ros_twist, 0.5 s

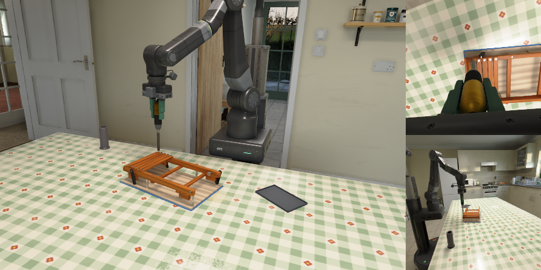R 418 -256 222, 0 0 -100, 23 97 0, 29. Base. Camera 1383 274 504, -90 -32 -31, -34 94 3

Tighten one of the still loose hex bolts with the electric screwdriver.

twist: {linear: {x: 0.000, y: -0.002, z: -0.007}, angular: {x: 0.00, y: 0.00, z: 0.00}}
gripper: {position: 0.019}
cmd_vel: {linear: {x: 0.000, y: 0.000}, angular: {z: 0.000}}
